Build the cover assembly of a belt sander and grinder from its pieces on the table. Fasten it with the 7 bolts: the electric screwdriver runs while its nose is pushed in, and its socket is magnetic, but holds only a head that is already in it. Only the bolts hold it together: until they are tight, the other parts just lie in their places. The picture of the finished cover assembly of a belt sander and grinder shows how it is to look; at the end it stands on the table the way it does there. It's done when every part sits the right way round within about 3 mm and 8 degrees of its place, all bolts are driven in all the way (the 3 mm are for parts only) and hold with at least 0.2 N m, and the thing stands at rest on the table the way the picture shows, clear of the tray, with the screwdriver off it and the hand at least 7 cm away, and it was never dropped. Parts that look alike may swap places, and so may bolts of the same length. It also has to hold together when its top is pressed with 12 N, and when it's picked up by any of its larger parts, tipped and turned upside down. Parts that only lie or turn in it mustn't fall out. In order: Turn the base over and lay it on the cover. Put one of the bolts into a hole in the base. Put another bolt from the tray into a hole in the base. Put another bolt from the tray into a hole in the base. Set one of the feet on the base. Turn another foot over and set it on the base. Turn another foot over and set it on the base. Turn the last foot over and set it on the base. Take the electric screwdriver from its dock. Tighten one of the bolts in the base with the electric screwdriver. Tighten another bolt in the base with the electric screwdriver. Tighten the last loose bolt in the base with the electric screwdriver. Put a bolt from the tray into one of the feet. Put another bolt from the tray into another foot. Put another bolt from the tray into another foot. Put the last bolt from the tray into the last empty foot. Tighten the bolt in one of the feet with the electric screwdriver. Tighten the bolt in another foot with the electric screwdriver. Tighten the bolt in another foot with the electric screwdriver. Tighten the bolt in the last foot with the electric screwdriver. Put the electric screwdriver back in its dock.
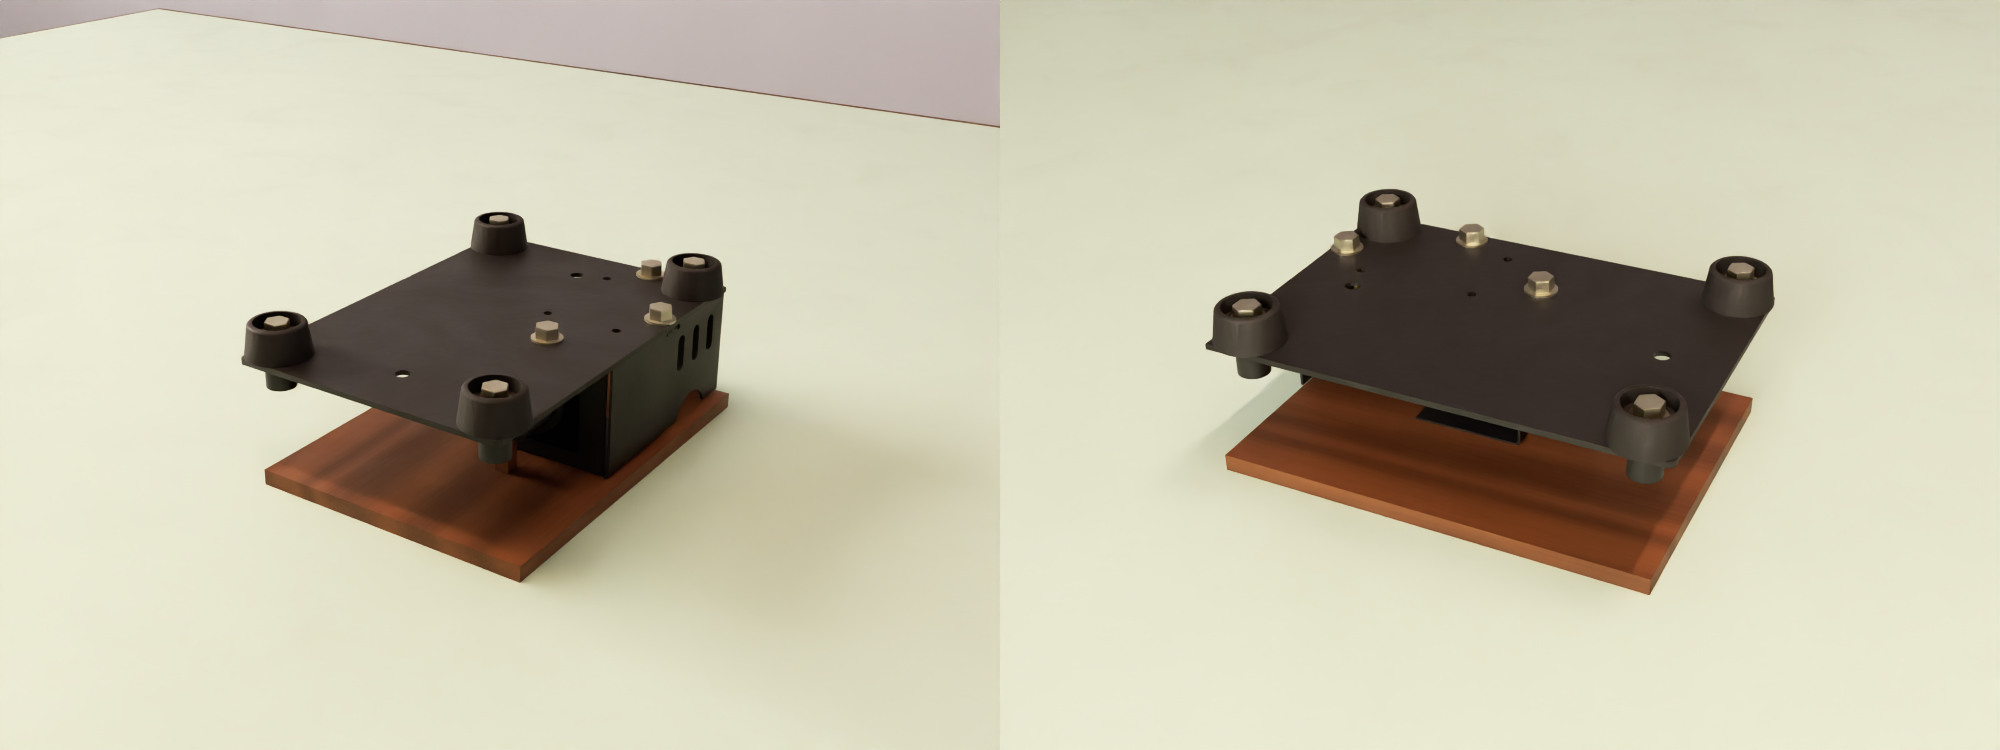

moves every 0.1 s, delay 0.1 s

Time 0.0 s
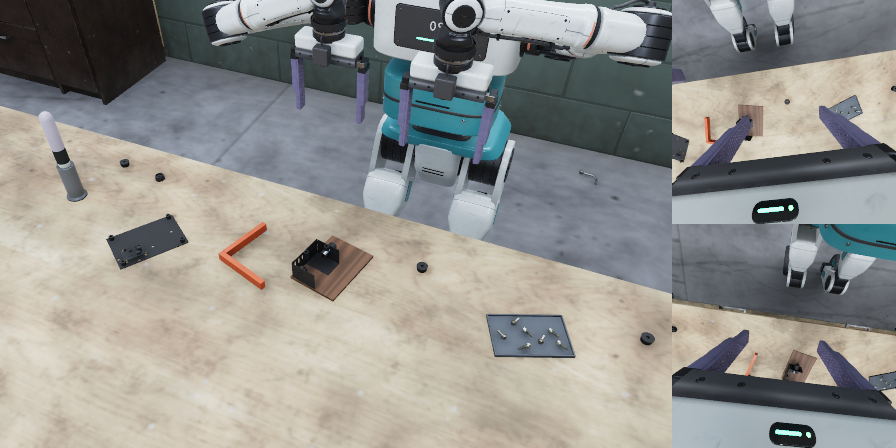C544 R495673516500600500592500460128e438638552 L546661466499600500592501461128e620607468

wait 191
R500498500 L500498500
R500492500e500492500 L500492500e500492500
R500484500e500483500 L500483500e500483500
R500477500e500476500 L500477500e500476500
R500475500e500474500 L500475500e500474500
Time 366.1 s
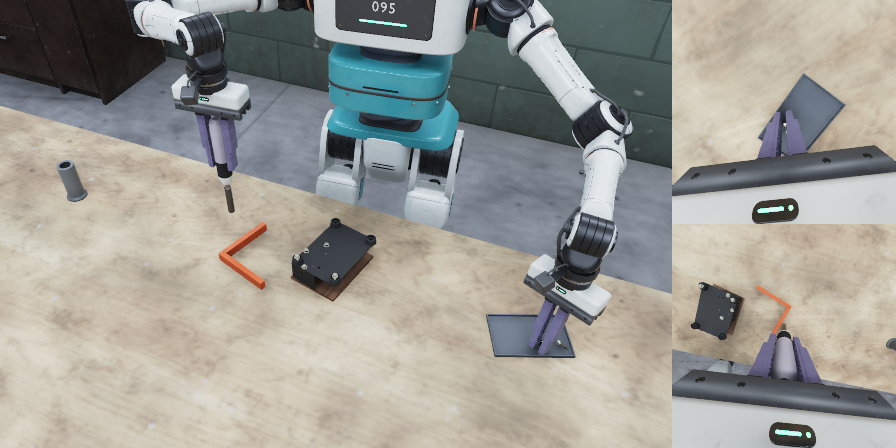C544 R443675475500600500405500532029e404625536 L592730406490599491432500573009e625660483

hold
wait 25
L500495501
L499487502
L492484505500502503500
L482486510500505508500e505503506
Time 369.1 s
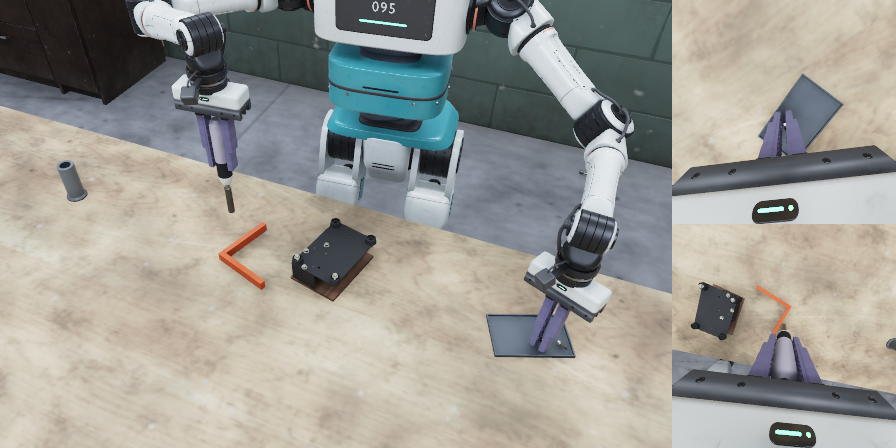C544 R443675474500600500405500532029e404625536 L592727406490599490432500573008e626660483

L470489518501508512500
L458490524500510517500
L453490527499511519500
L452491528499512520500
L453492528498512520500
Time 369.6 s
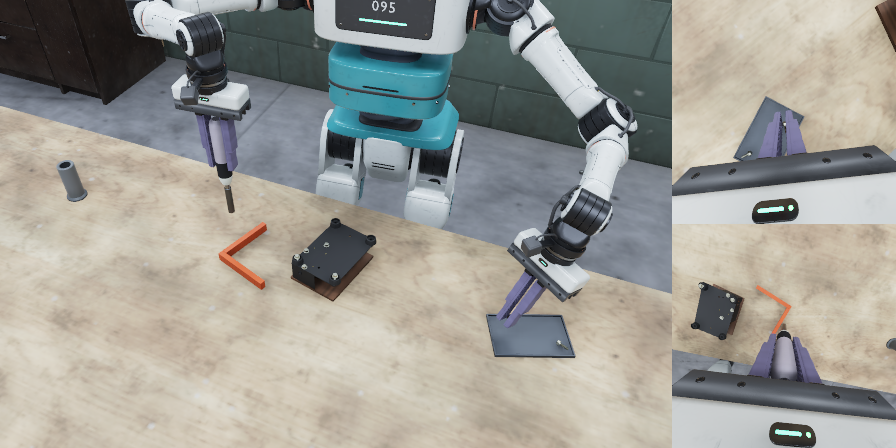C544 R443675474500600501405500532029e404625536 L577721415469595493443488582008e631663488

L452492528497511521500
L453490528496510521500
L454489527496510520500
L454488527495510520500
L453487527494509521500e493523517
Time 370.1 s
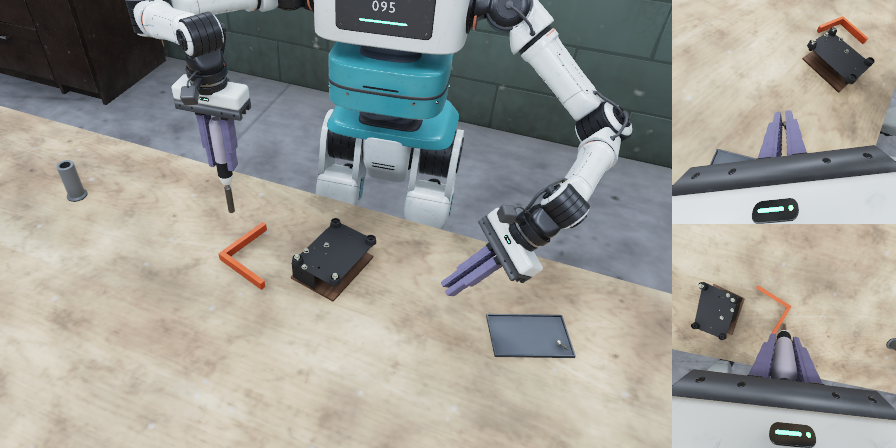C544 R443675475500600500405500532029e404625536 L548716432433574498471476593008e633670497

L453486528493508521500
L454487529493507521500
L454487528493506521500
L455487528492506521500
L455487527491505520500
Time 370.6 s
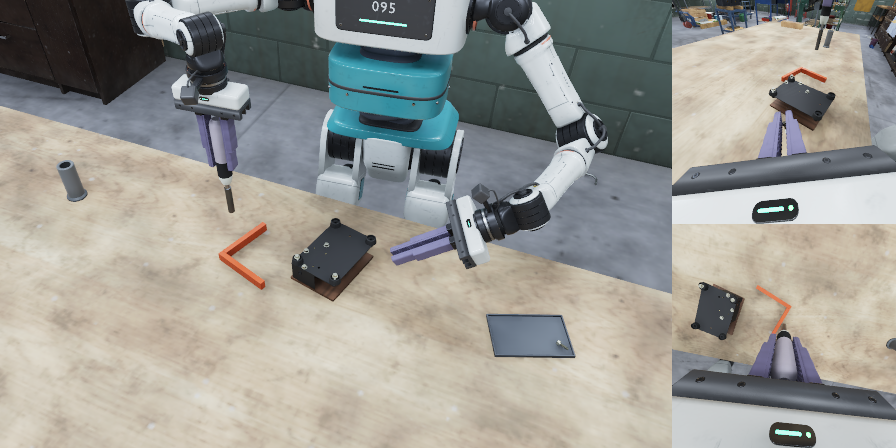C544 R443675475500600500405500532029e404625536 L523709447410543502494482598008e628683506

L455487527491504520500
L459489526492503519500
L466493523493502517500
L478500518495502511500
L490507513498501505500
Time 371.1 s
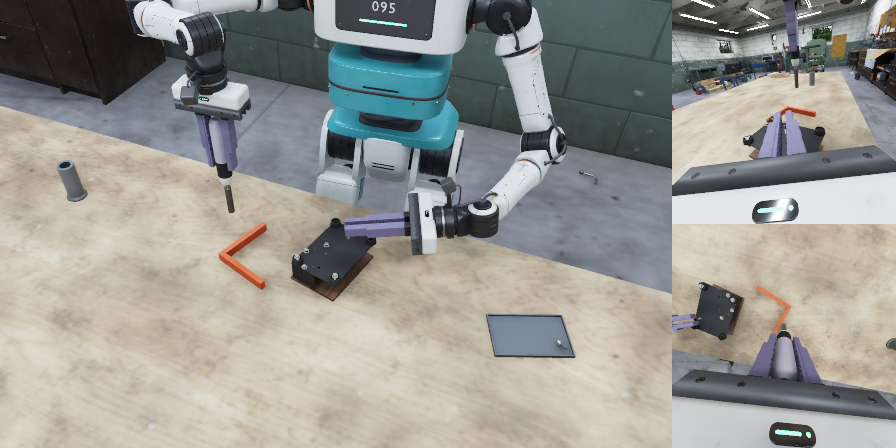C544 R443675474500600500405500532029e404625536 L501703461401509504504498600008e613696518

L497508508
hold
hold
hold
hold
hold
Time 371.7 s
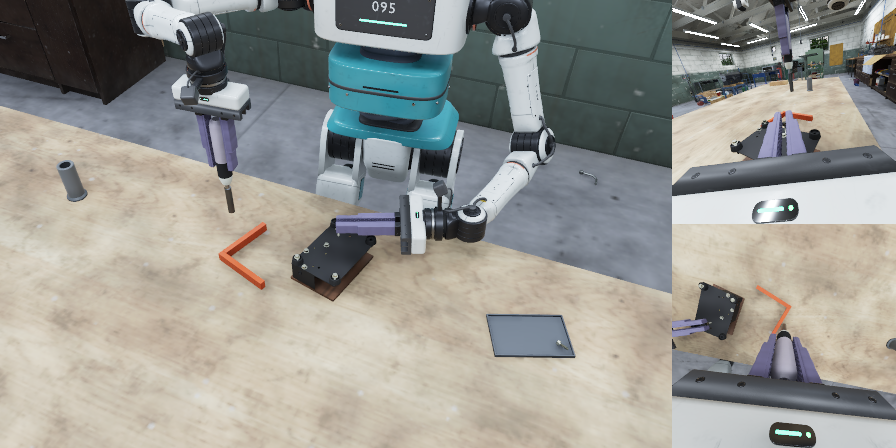C544 R443675475500600500405500532029e404625536 L498705464400505505505500600008e610698521

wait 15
L500500507
L499499515e502502513
L497499523
L495499529
L496501527
